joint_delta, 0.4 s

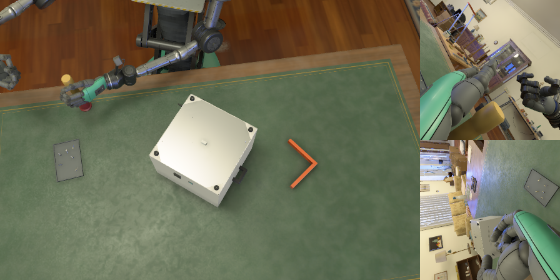R joints 37 45 4 71 119 -89 63, 539 -330 319, -10 95 31, 71 28 -64, 13, tips 18 27 107, 17 66 108, 7 44 74, -10 40 66, -22 39 60. L joints 26 -3 -45 83 105 -7 -3, 491 -241 196, -1 -99 12, -100 0 -9, 0, tips 64 -95 80, 23 -80 105, 5 -84 111, -13 -78 106, -32 -69 91. Torso joints 243. Base. Camera 1001 383 1296, -35 -8 -93, -22 98 0

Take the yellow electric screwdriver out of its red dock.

R500500500501500500501500t500500500i500500500m500499499r500500500l500500500 L499474460489528544458500t500500500m500500500r500501500l500500500
